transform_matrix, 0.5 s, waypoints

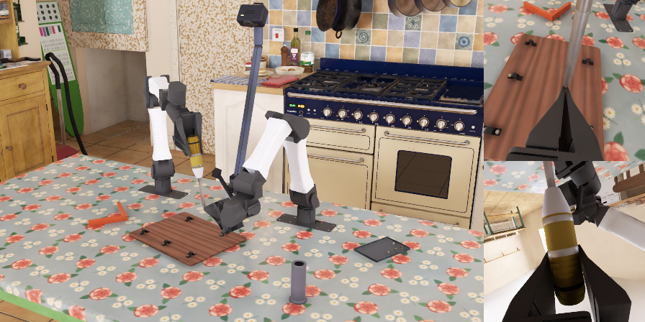R 330 39 1048, 53 78 -34, -81 58 8, 36. L 339 82 874, -15 -85 -51, -97 21 -7, 1. Camera 1764 1012 1600, -83 -47 -32, -49 87 -1
right matrix: -0.257 -0.808 0.530 0.330 -0.233 0.584 0.778 0.039 -0.938 0.077 -0.339 1.048; gripper: 0.036
left matrix: -0.167 -0.975 -0.148 0.339 -0.487 0.212 -0.847 0.082 0.857 -0.069 -0.510 0.874; gripper: 0.001

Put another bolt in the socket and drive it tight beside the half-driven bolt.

right matrix: -0.255 -0.810 0.528 0.330 -0.232 0.582 0.780 0.040 -0.939 0.076 -0.336 1.049; gripper: 0.026
left matrix: -0.169 -0.975 -0.147 0.339 -0.485 0.212 -0.849 0.082 0.858 -0.072 -0.508 0.874; gripper: 0.000
